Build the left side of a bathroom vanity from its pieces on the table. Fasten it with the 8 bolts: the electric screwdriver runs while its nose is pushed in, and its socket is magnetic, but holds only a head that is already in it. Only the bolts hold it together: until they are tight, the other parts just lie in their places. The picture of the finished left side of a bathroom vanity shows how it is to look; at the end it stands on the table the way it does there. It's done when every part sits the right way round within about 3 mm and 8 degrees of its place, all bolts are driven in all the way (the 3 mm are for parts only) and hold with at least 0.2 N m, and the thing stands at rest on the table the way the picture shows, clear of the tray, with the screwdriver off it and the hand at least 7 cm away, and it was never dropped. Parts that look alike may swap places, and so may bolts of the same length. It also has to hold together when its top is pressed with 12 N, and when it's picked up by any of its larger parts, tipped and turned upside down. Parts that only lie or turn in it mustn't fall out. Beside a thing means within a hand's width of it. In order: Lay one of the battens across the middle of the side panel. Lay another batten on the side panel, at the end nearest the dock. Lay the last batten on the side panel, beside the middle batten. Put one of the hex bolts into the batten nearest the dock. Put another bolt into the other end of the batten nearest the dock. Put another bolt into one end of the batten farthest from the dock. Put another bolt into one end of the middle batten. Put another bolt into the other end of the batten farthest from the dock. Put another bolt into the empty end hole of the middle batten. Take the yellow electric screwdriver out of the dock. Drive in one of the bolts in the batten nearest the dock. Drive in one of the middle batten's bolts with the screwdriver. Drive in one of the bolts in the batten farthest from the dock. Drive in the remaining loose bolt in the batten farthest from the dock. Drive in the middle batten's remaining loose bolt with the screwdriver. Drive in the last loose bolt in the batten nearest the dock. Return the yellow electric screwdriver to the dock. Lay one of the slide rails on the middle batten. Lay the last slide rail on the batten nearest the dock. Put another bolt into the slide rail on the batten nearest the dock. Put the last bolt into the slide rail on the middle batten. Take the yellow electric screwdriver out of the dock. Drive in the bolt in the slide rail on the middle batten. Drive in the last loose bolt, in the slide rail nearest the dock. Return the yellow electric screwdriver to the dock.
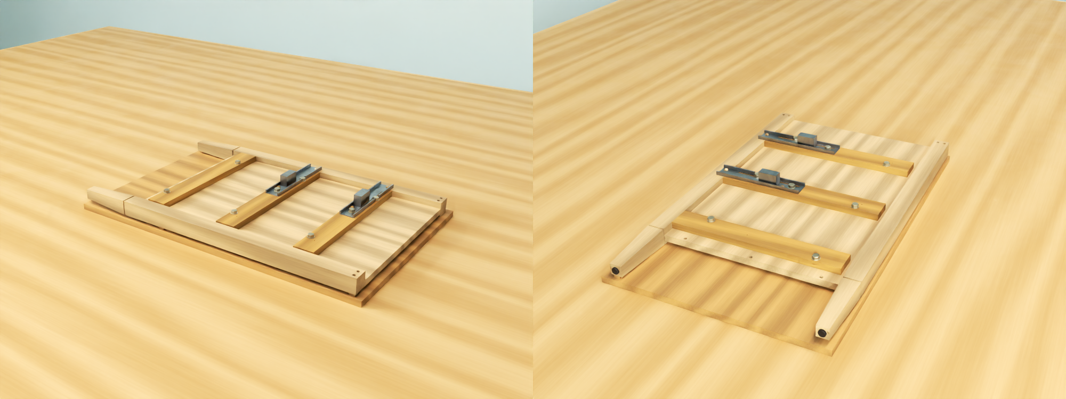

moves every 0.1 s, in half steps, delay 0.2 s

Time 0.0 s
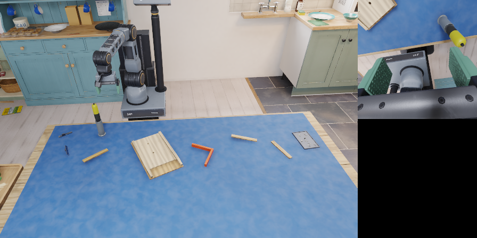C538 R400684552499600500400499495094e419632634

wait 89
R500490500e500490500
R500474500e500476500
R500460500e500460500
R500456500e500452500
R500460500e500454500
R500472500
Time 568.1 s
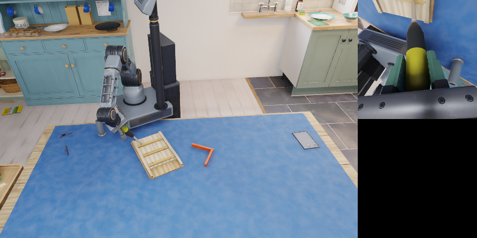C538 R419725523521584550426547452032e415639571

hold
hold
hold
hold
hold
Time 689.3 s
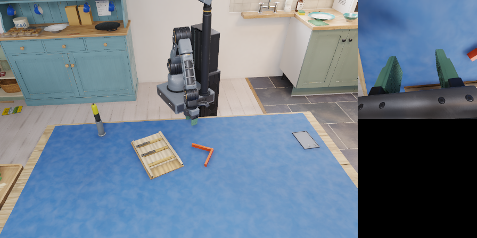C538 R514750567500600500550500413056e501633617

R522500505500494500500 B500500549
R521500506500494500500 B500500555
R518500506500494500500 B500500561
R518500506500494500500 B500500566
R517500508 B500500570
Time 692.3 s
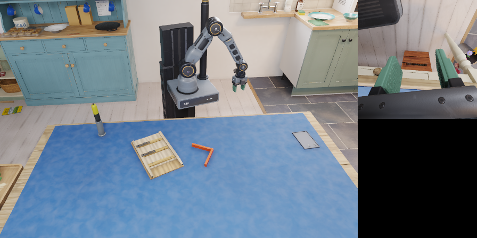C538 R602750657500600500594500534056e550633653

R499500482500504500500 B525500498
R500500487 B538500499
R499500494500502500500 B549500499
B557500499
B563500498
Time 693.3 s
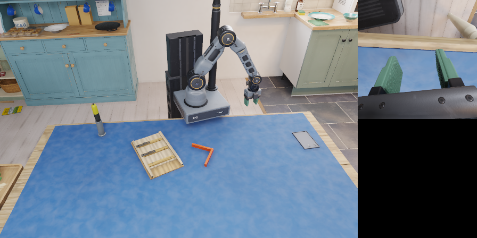C538 R614750612500600500596500529056e563633611

B530500499
B516500500
R499500504
hold
hold
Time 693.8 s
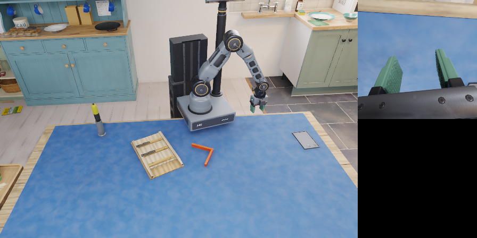C538 R620750593500600500596500529056e568633592

hold
hold
hold
hold
hold
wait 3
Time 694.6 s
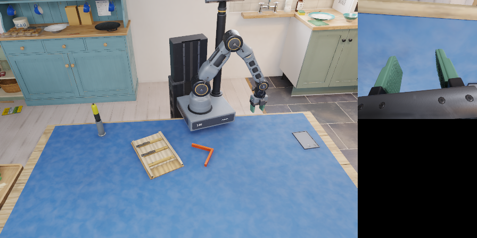C538 R620750594500600500596500529056e569633593

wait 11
R508496493498500499500
R518490484492500497500
R532486472487500494500
R545488462482498494504
R562490450475498493500
R577490441470498489500
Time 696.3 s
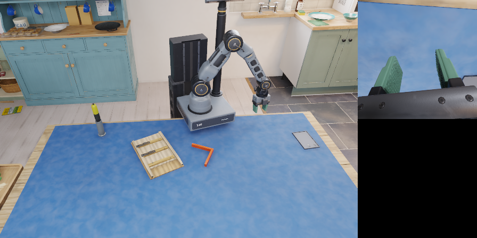C538 R625748589503600493596499529056e569633592

R585490435469498488500
R585492432466498488500
R585496432464496487500
R583498433464496487500
R582500432467498487500
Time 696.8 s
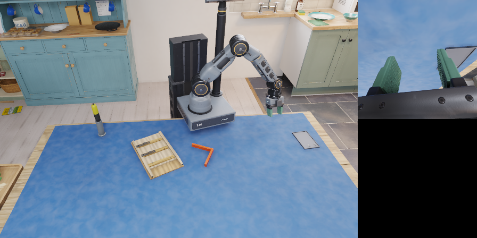C538 R645746573512594467595499532060e577639591

R583500430467498487500
R585502427464496487500
R587504426464496487500
R587510426464498487500
R583516428467498487500
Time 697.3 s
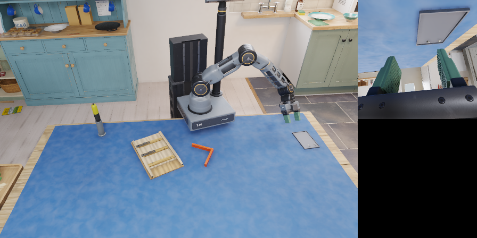C538 R667746554523577441594499535060e589651588

R576518436469496488500
R571514439469496488500
R562518447473496489500
R553524455476498491500
R540528465482498494500
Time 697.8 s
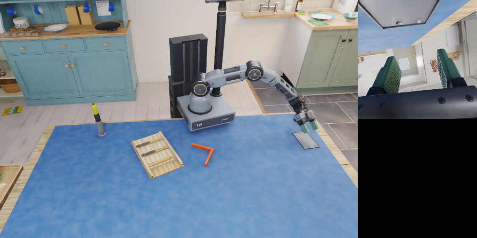C538 R688750536531555422593500537060e601673584

R530530475488498496500
R518528486492498497500
R509524495
R503514500
R500506500
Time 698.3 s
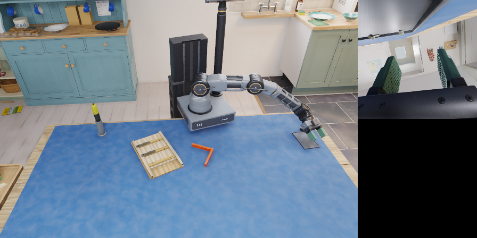C538 R696757529534544417592501538060e605694581

hold
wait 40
R500500500500500500460
R497502498500500500460
R495506496500502500460
R492508494500504500460
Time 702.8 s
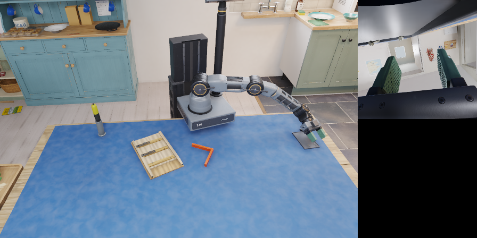C538 R696758529534544417592501538060e605696581

R491510493500504500464
R489510491500504500500
R488510493
R489508494500502500500
R494506495
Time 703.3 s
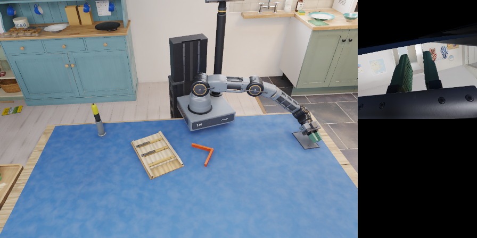C538 R694760528532544416594501535017e605697580

R497508498500502500500
R498508499
R499506502
R500504500
R500504500
